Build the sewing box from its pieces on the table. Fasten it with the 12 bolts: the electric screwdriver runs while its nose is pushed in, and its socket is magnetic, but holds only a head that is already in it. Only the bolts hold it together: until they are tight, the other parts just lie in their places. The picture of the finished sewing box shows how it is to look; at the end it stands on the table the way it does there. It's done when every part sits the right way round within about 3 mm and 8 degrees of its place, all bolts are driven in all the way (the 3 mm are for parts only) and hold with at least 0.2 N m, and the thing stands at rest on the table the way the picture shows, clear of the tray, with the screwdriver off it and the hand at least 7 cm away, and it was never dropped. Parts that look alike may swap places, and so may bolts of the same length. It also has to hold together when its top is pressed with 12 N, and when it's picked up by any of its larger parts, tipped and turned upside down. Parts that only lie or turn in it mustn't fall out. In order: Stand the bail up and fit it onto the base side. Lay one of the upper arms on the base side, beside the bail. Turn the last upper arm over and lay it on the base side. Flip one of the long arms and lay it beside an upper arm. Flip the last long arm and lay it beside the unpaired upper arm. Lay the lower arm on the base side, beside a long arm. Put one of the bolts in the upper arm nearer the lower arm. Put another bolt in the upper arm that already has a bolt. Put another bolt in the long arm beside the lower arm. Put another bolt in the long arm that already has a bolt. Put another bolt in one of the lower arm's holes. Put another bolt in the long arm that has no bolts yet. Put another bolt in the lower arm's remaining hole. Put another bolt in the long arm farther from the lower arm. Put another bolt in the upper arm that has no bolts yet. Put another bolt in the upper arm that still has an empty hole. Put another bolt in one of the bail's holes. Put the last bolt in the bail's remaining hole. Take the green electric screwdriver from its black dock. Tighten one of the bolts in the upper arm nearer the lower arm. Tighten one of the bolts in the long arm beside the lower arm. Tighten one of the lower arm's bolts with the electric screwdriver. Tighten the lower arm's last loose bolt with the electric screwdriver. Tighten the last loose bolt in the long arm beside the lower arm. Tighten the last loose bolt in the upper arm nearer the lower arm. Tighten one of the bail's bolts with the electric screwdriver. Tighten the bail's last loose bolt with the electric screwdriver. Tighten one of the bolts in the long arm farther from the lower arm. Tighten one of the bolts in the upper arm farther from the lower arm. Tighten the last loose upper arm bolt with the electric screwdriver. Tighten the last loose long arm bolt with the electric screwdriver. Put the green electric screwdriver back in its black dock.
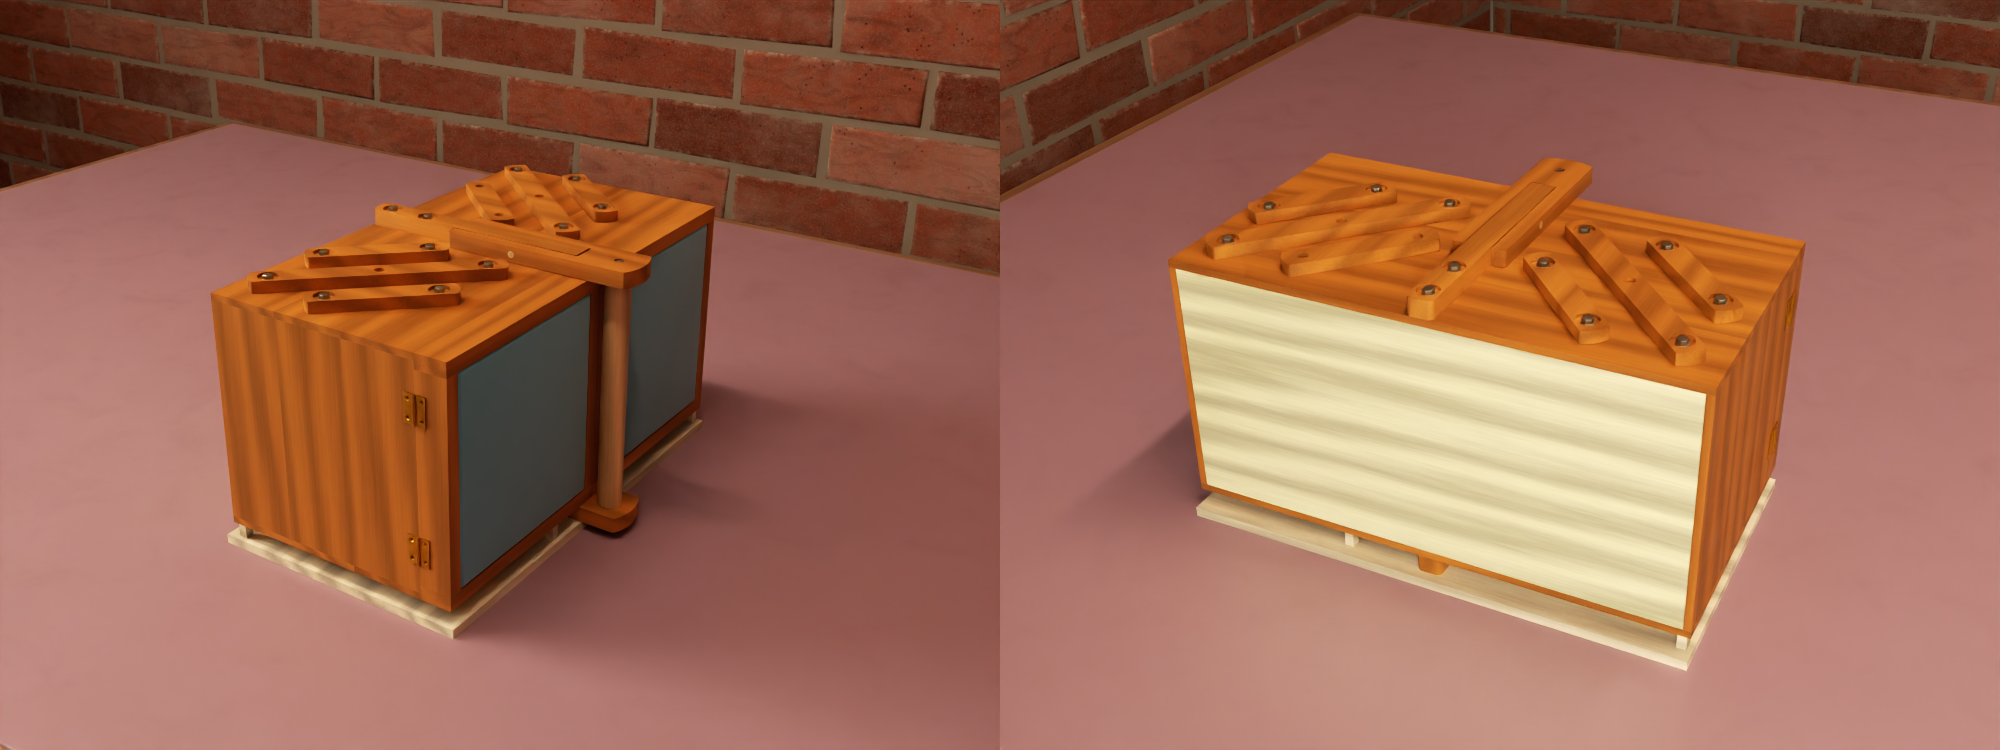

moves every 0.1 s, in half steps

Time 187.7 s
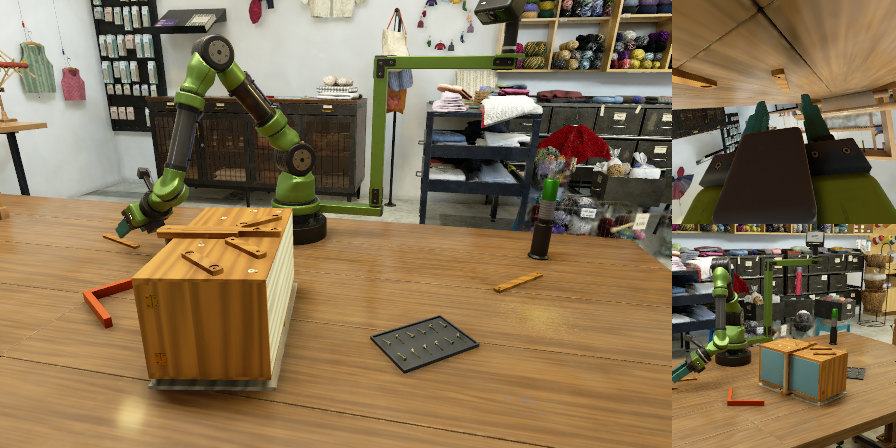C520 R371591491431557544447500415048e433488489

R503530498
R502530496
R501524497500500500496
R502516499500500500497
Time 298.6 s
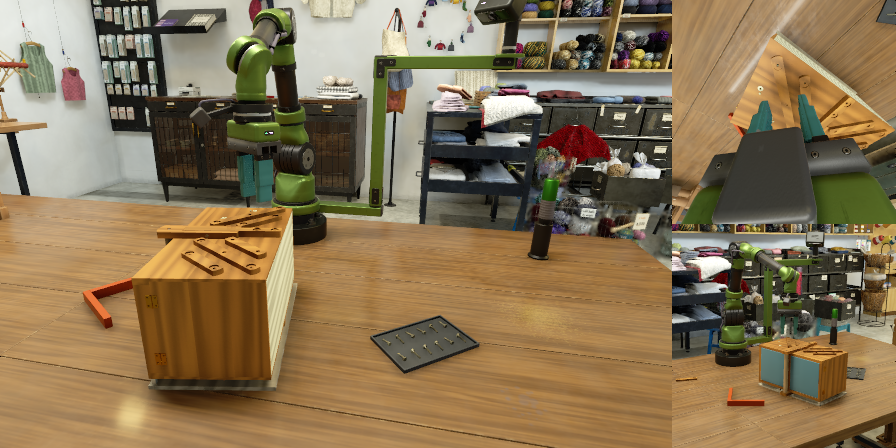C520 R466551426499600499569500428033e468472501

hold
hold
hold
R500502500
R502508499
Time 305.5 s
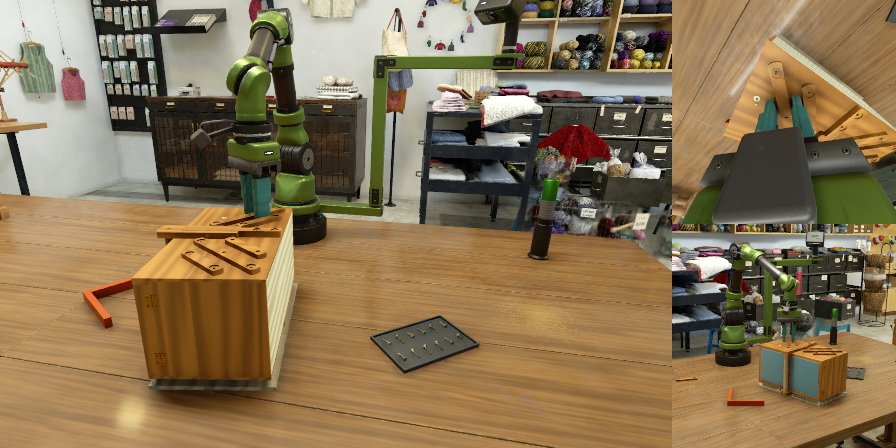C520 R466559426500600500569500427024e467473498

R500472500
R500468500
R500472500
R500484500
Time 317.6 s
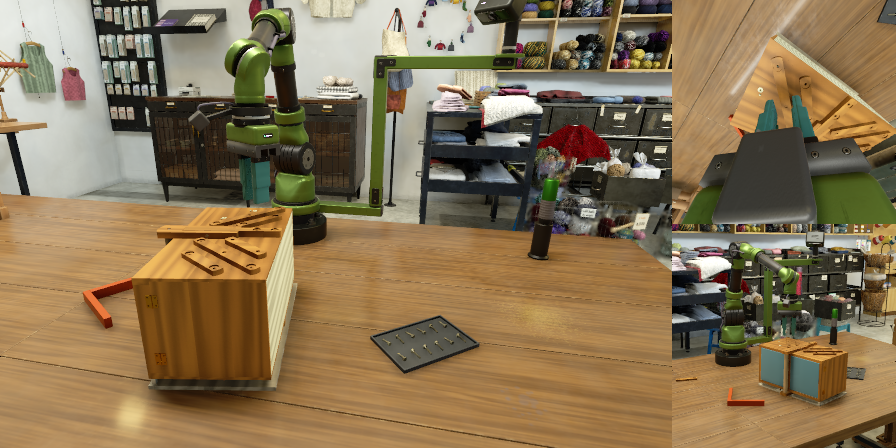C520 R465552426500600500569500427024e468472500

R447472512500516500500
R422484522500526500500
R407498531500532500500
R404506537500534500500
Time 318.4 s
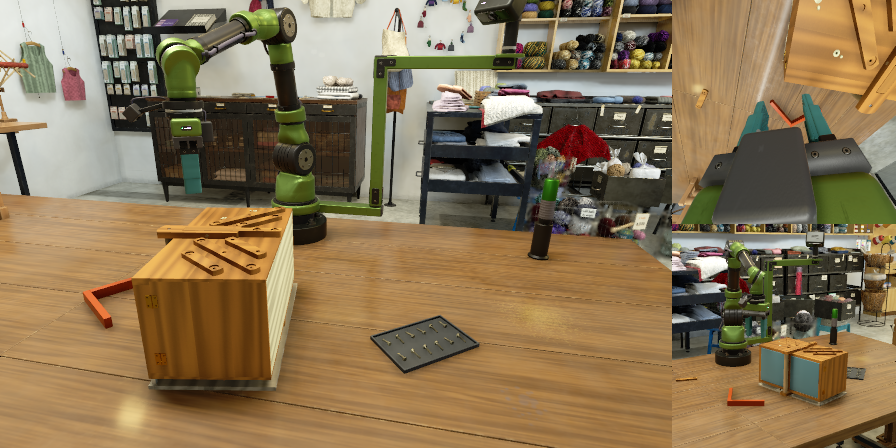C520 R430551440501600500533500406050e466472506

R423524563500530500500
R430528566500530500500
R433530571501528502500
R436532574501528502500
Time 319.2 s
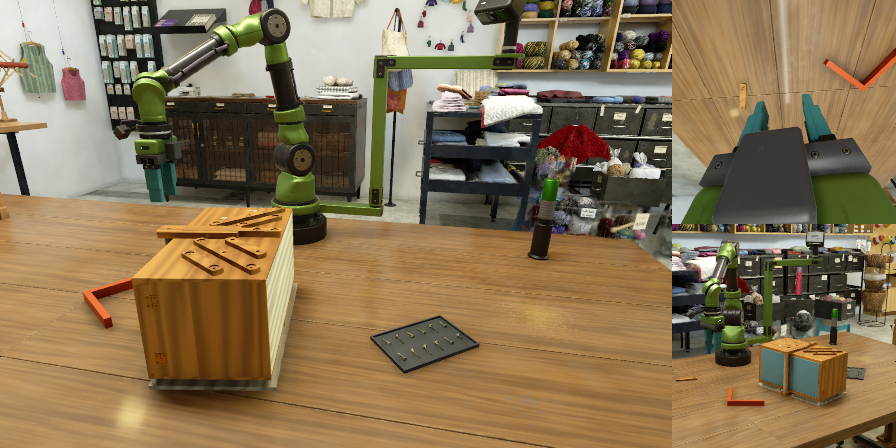C520 R404564470501600499492499400050e461472509

R466542585500532500500
R471544586500532500500
R477550585500532500500
R483556582501534502500
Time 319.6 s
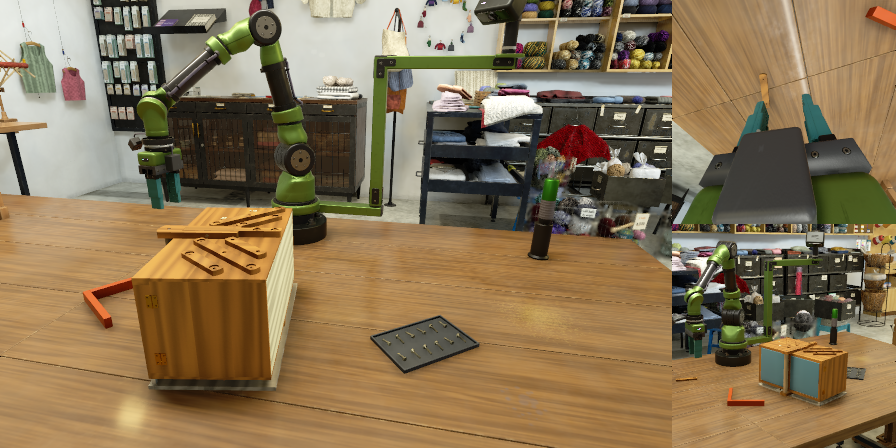C520 R397575490501600499466500406050e457473510

R487558570501530502500
R494556550500520500500e467510487
R498544529500512500500
R499520510
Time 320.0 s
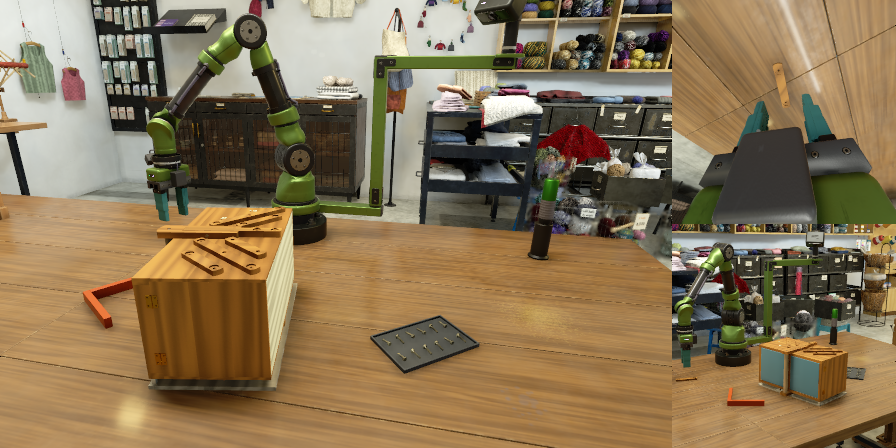C520 R395586502500600499451500413050e450475508

R498504504
hold
hold
hold
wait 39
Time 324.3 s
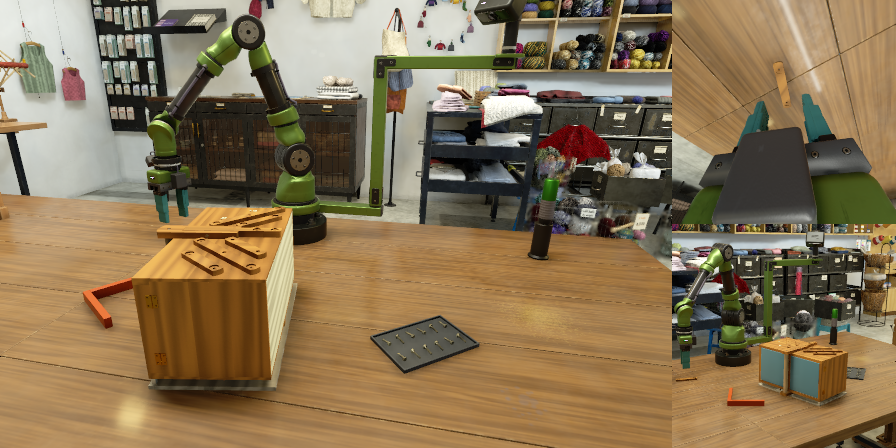C520 R395587502500600499450500413050e450475508

R500504500500500500477
R502512499
R502524499500498500500
R502534499
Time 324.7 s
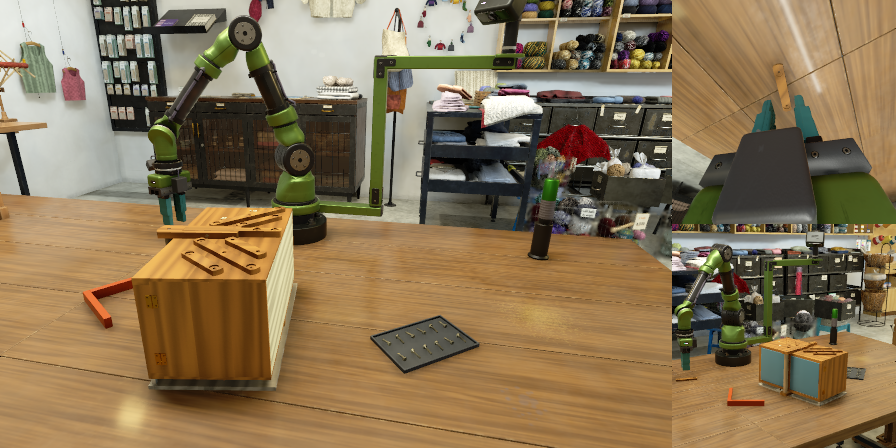C520 R395591502500600500451500413027e448475507

R503540498500498500500
R503538498500498500500
R502534499
R500526500500498500500
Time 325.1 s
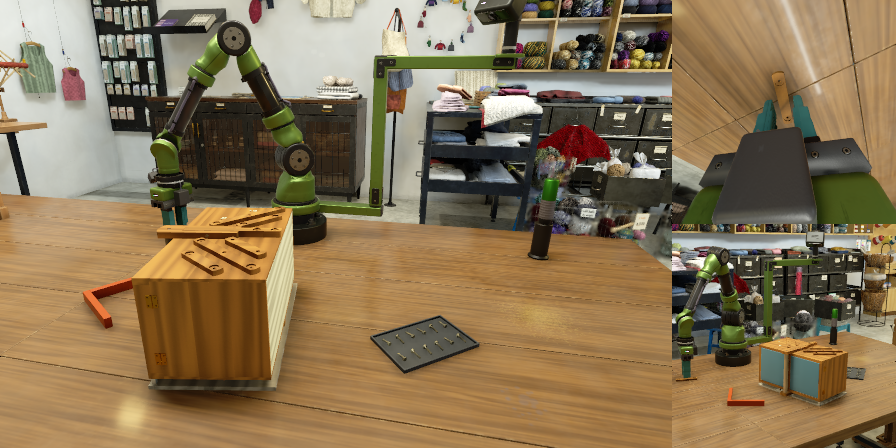C520 R395598502500600500452500412027e442478505

R500518500
R500514500
R500510500
R500508500
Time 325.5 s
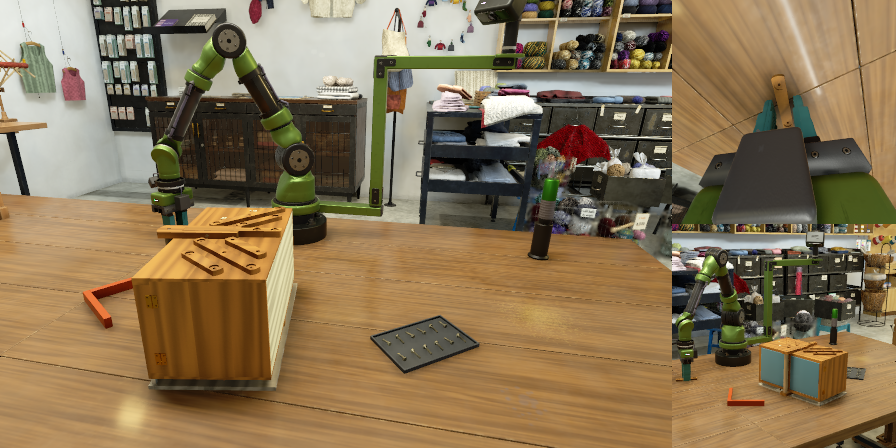C520 R395601502500600500453500412027e439479504

hold
R500502500
R500500500500500500473
hold
R500500500
hold
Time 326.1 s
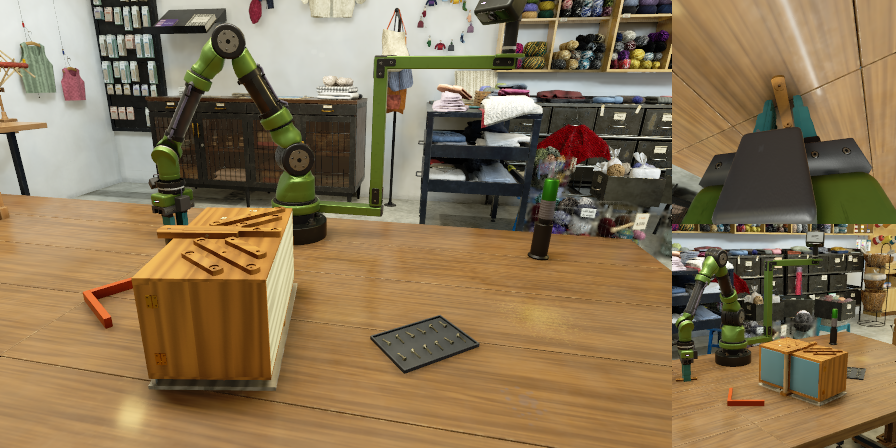C520 R395602502500600500453500412027e439480504

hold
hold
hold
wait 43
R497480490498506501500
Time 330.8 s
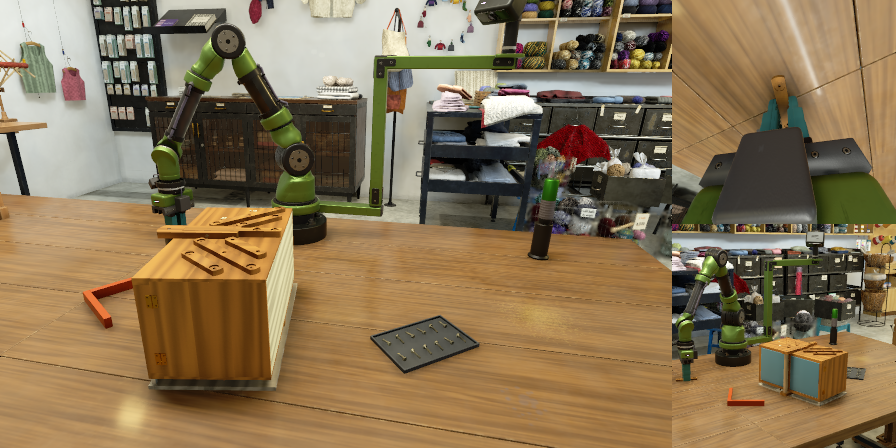C520 R395601502500600499452500412015e439480504

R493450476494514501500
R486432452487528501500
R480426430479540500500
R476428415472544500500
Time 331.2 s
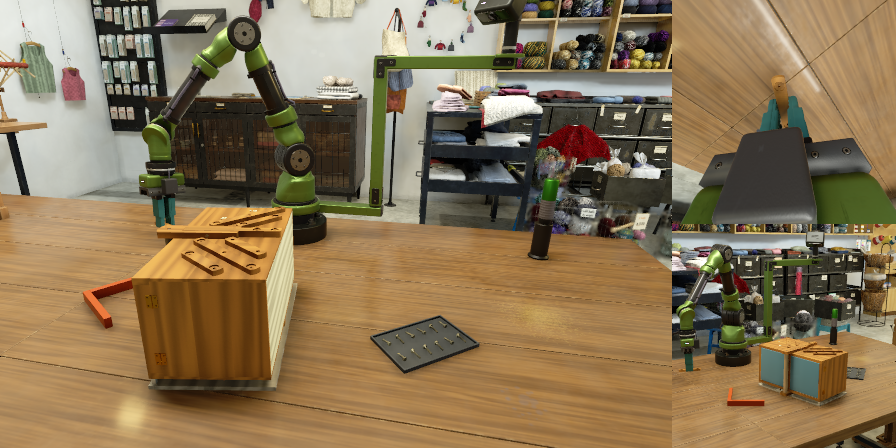C520 R392587490498599488433490426015e447476506

R475434408469542499500
R475436406467540498500
R474436404465538499500
R475432406464536498500
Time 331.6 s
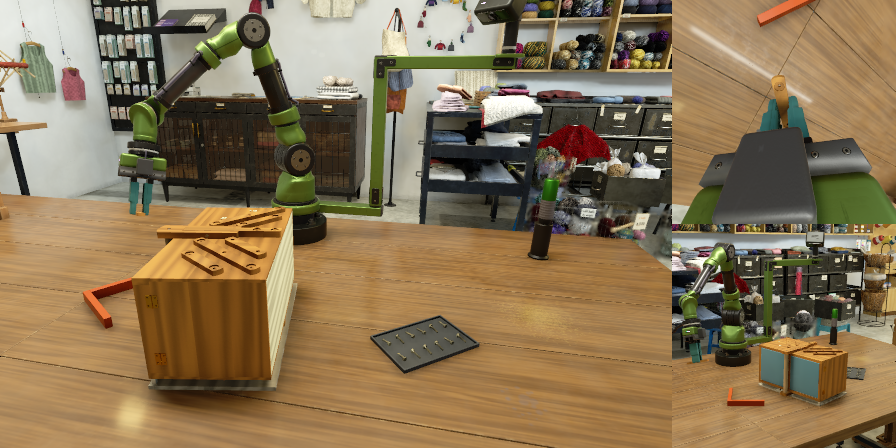C520 R386573469492593465415475454015e452474507

R476428407462532499500
R477428409461530497500
R480426410460528495500
R484422412458524495500
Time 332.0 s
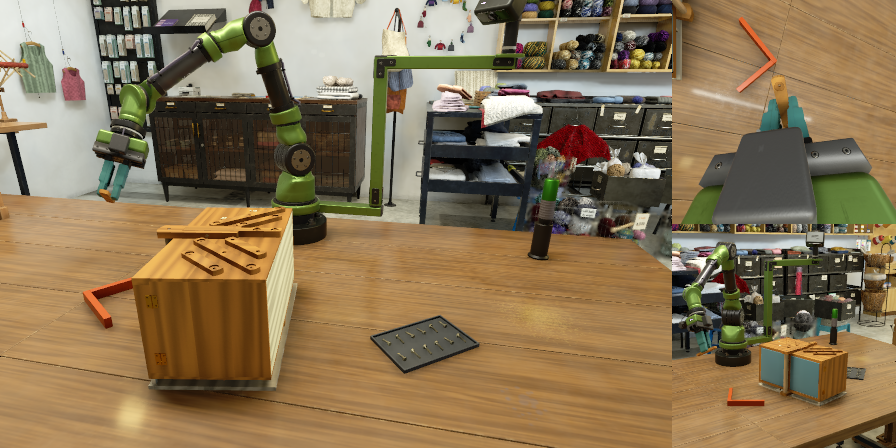C520 R382556450484580443407469482015e455473507

R485418414458522495500
R487416417458520495500
R491412420458518495500
R491408424454518492500
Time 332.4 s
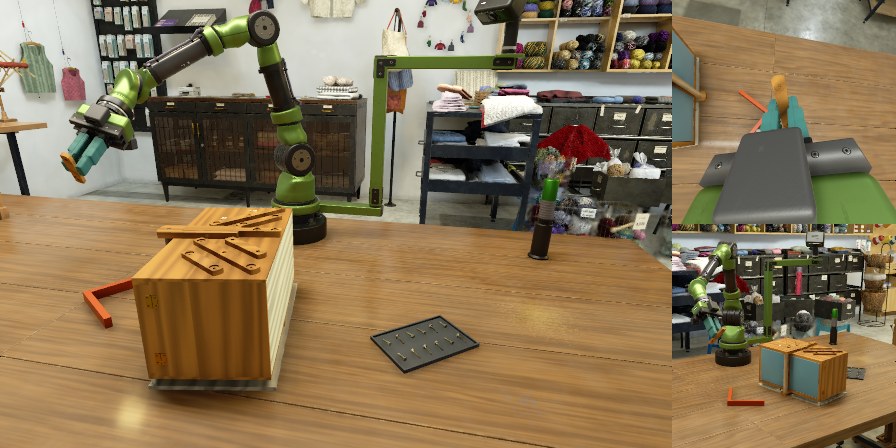C520 R379538432478560423404472506015e456473507

R494404430453514490500
R497400435451512491500
R499396438451512491500
R502394443447510489500
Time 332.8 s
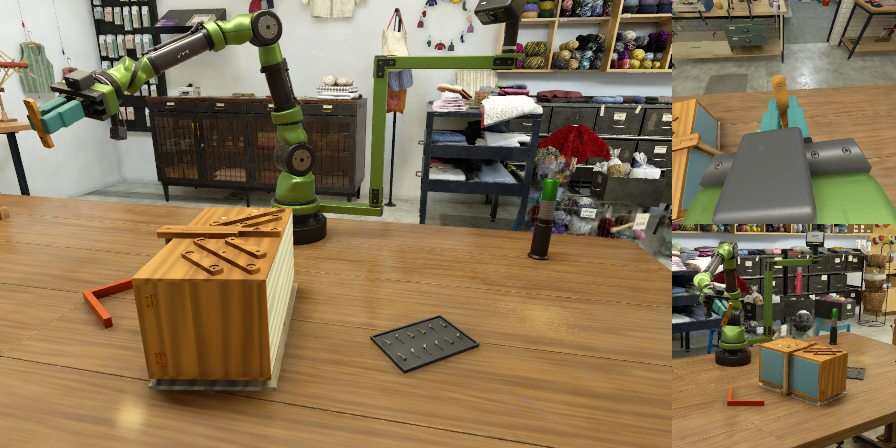C520 R379516418473531409404484523015e458473507

R506394450445506488500
R508420463451504491500
R508460477464502493500
R505488488478500494500
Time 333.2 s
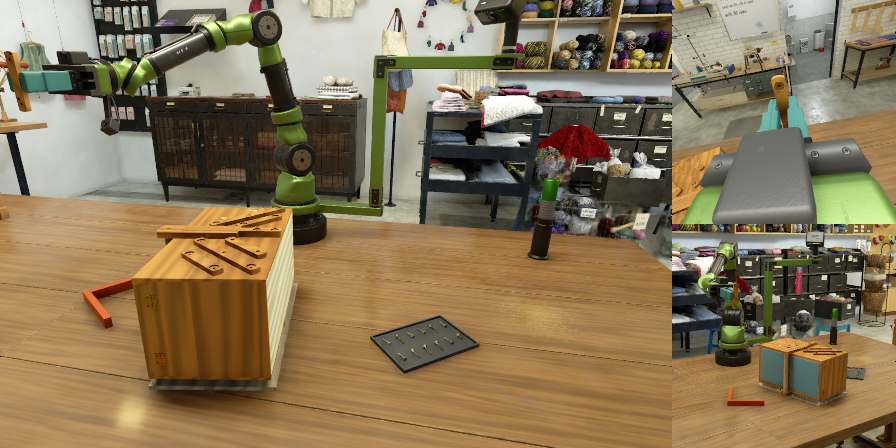C520 R380503412472505404404497528015e457473506

hold
hold
hold
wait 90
R516492491501496495500
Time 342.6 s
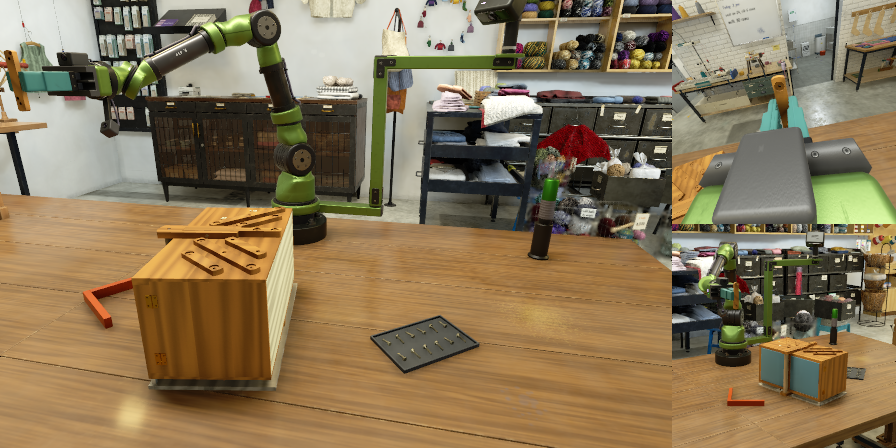C520 R381502411472501404404500528015e457473506

R539484480505488488500
R569490467510478481500
R590506460514470473500
R601522460520468467500
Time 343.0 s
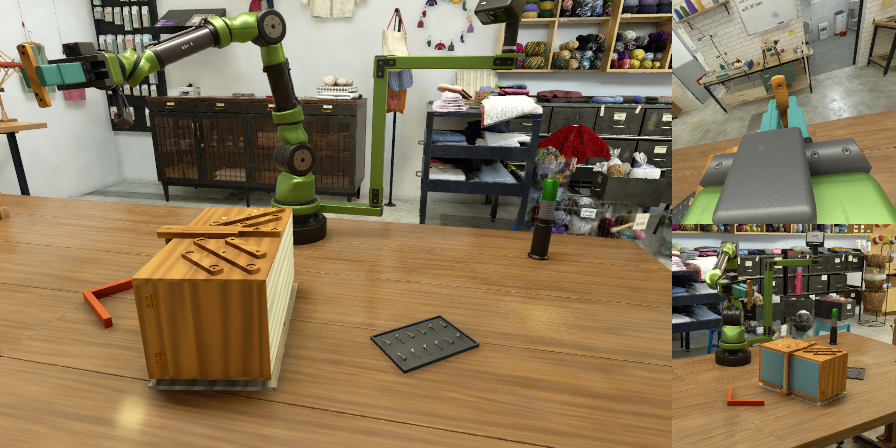C520 R394501405487511401402512514015e460472507

R607530466524468465500
R607538477528472465500
R607544484534474467500
R607548493538476469500
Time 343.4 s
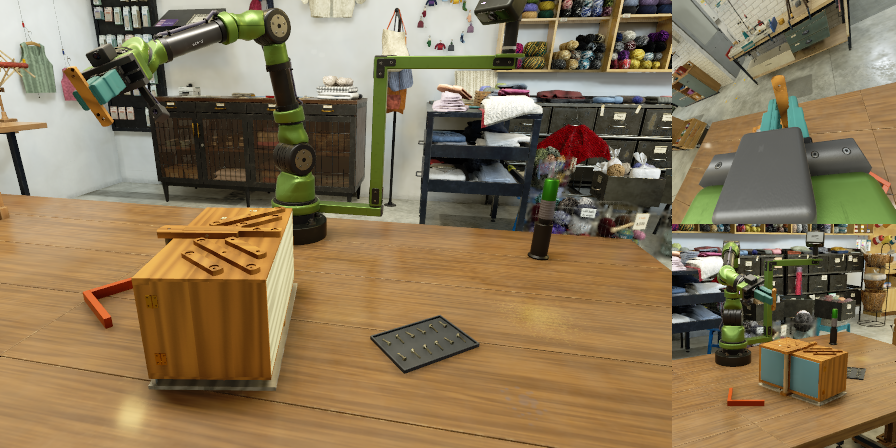C520 R417509399514531406407536498015e462472506

R603552503540478470500
R599556512546482471500
R594558519549486474500
R586558529552492479500
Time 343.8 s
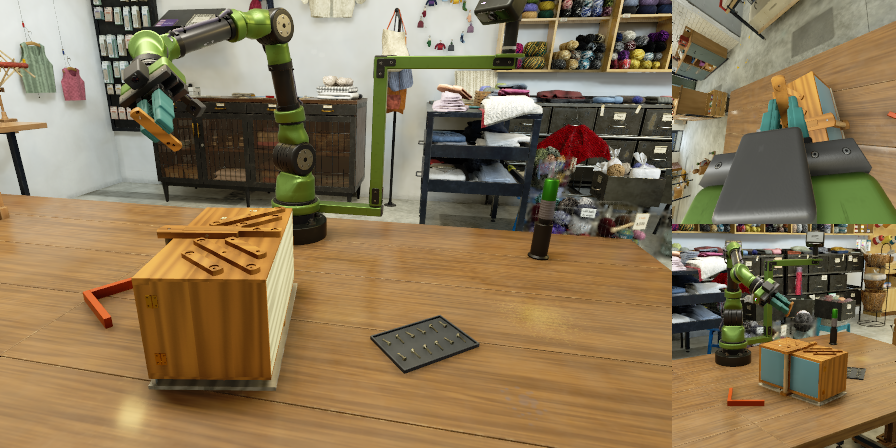C520 R438521401534554423416555501015e464472506

R576558535555496484500
R566560543557500490500
R556560549557504495500
R546558552556510500500
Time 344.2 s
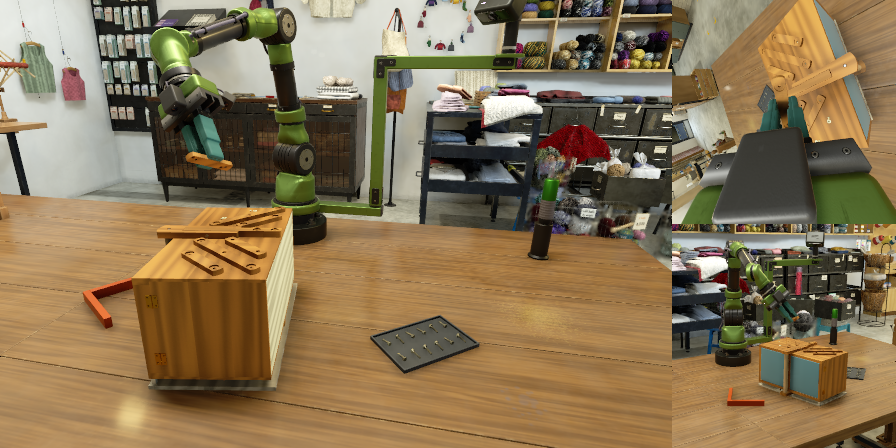C520 R453533410540577450421557525015e466472505

R536554553555514507500
R524550553552516514500
R511546551547520521500
R502544547541524527500
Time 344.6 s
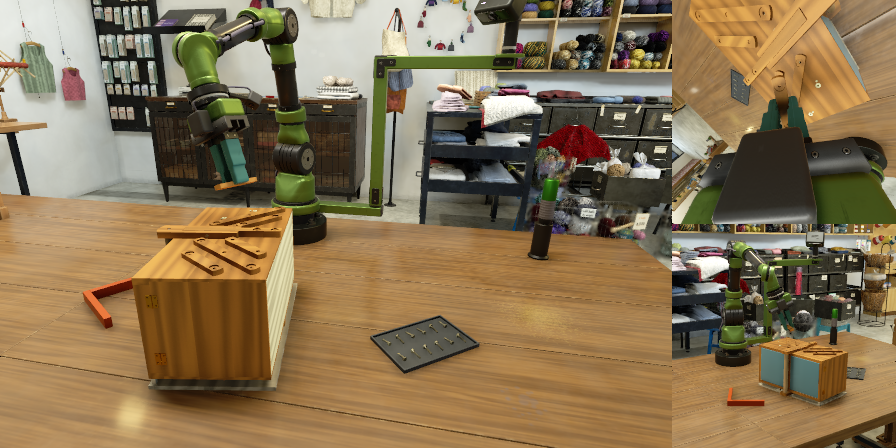C520 R459545421527594479422534552015e468472504

R496538541535526528500
R491534533528522528500
R489532525520518526500
R491532517513514518500
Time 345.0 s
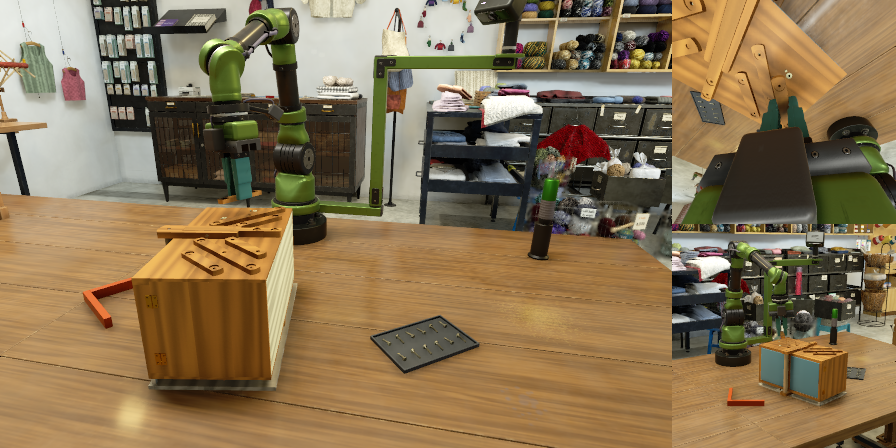C520 R457552428505600497428506569015e469472503

R493530508506510510500
R498520504503504505500
hold
hold
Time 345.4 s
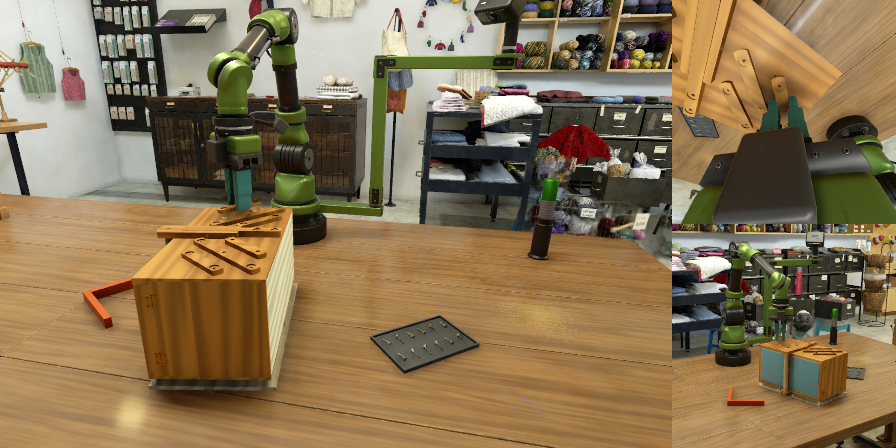C520 R457557430500600500431500572015e468472501

hold
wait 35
R500502500
R500504500
R500508500
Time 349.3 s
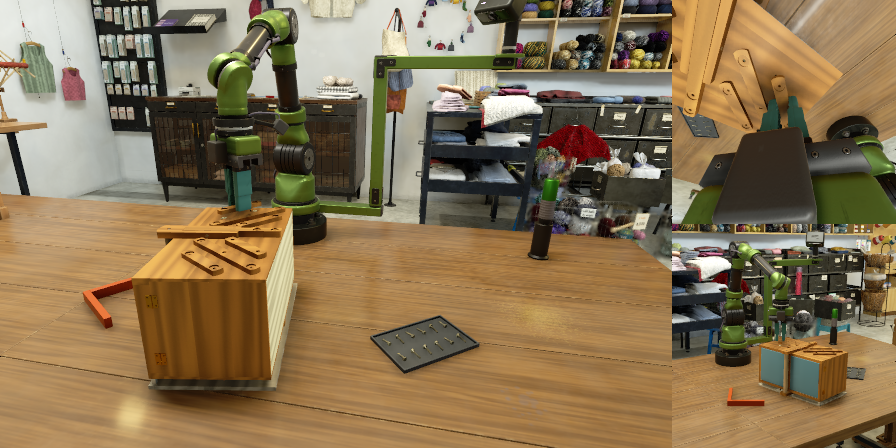C520 R457557429500600500431500572015e468472501

R499512498
R499512498
R498508501
R498506501
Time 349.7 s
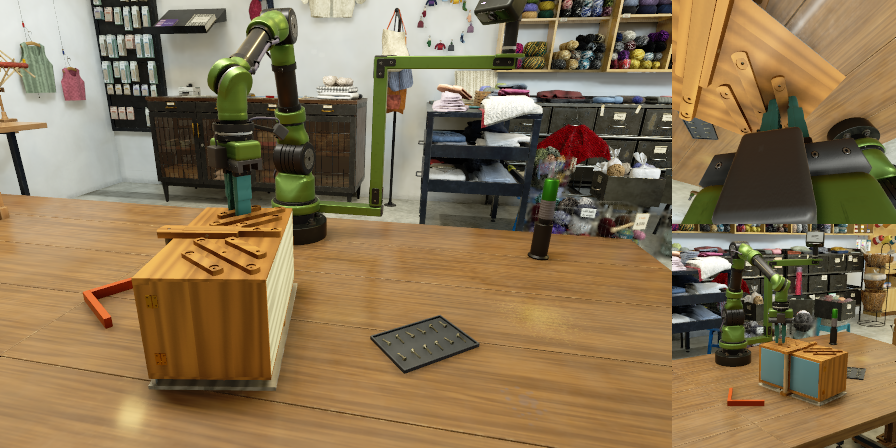C520 R456559429500600500431500572015e468472500

R500506500
hold
R500504500500500500500
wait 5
R500504500
hold
hold
R500500500
R500500500500500500514
R500500500500500500509
hold
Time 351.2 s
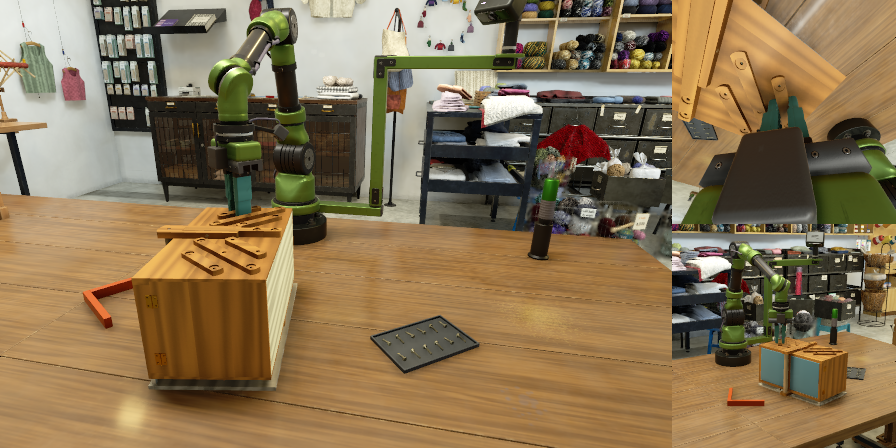C520 R457559429500600500431500572015e468472500

hold
hold
hold
R500496500
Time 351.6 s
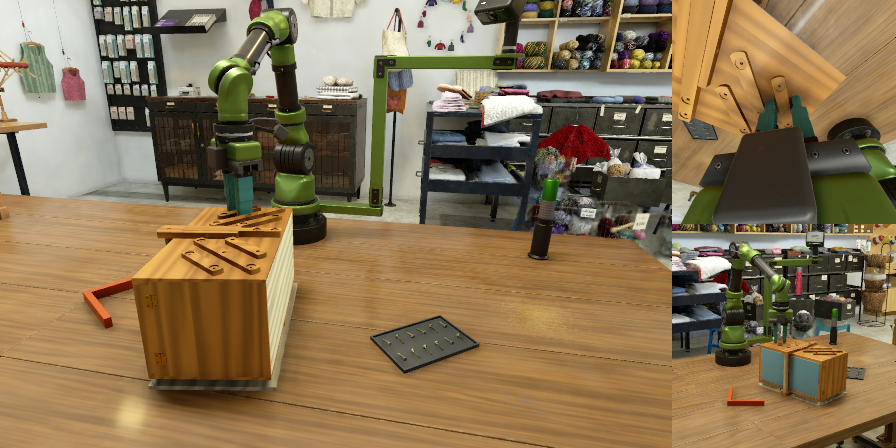C520 R457559429500600500431500572024e468472500

R500484500
R500472500
R500468500
R500472500
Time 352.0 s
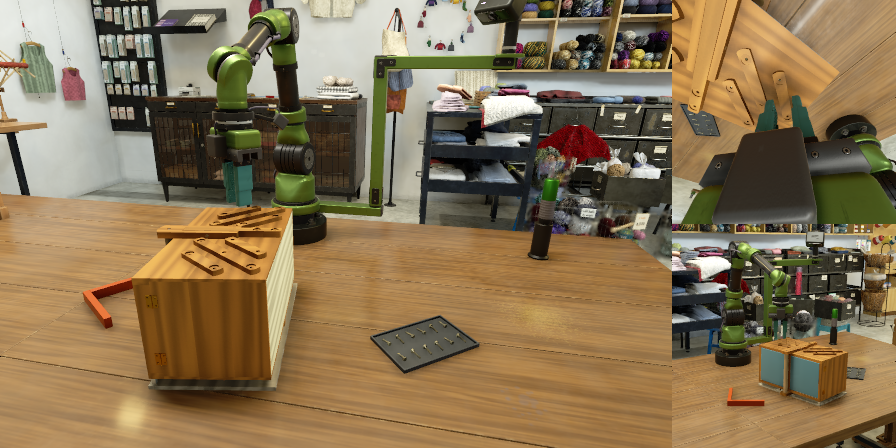C520 R457554429500600500431500572024e469472502

R500484500
hold
hold
R500500500
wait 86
R502498499500502500503
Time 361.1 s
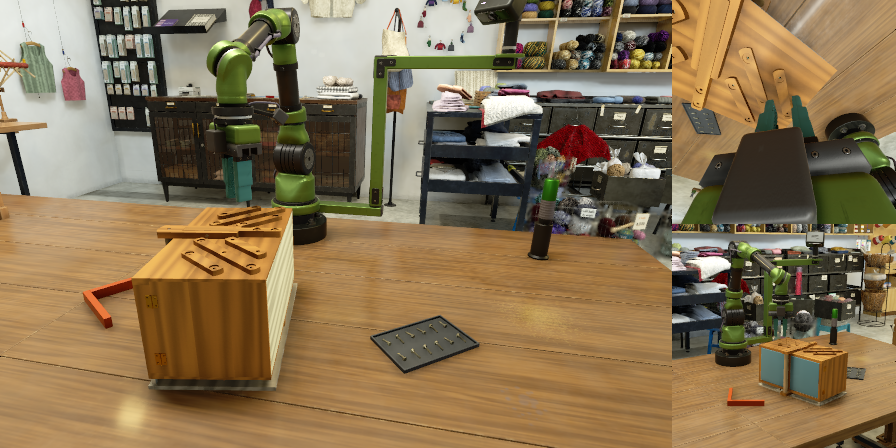C520 R457552430500600500431500573024e469472503

R512482493500508500500
R525462488500516500500
R543462482502532499500
R557474474501546497500
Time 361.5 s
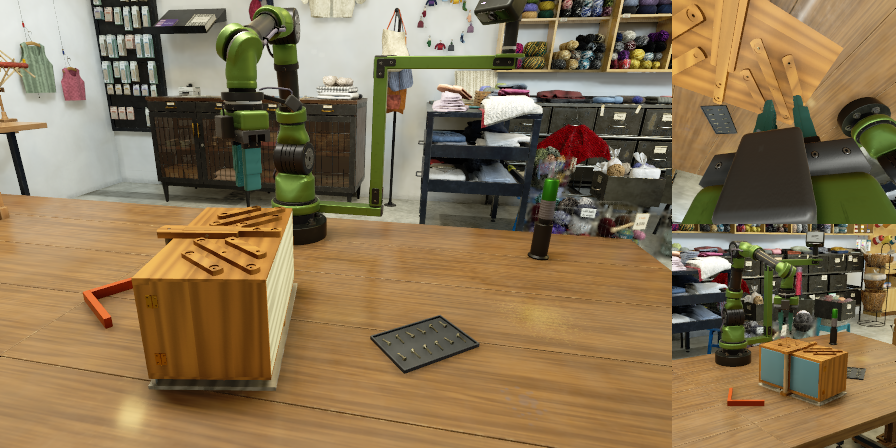C520 R464546426500600500445500584027e470472502

R564488470501550497500
R566496471501548497500
R567502473501548497500
R566506471501548497500
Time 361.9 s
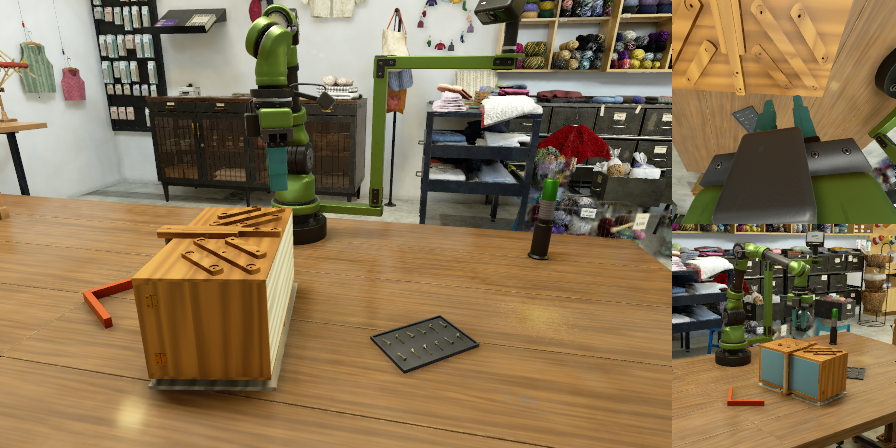C520 R478545420502600501479500598027e471473497

R569510472501548497500
R570514473499546498500
R570518473499546498500
R569520472498548497500
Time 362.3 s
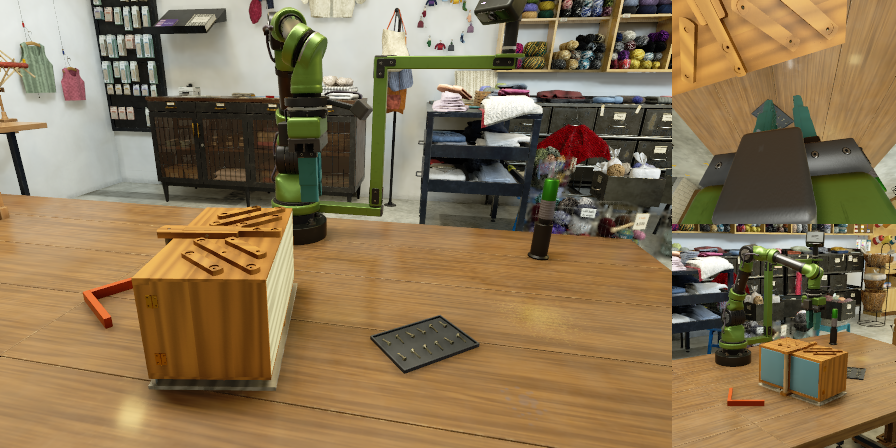C520 R493548414503600500513500599027e473475489

R570522473498548497500
R571526475498546497500
R571530475499546498500e517518462
R571534475499548498500
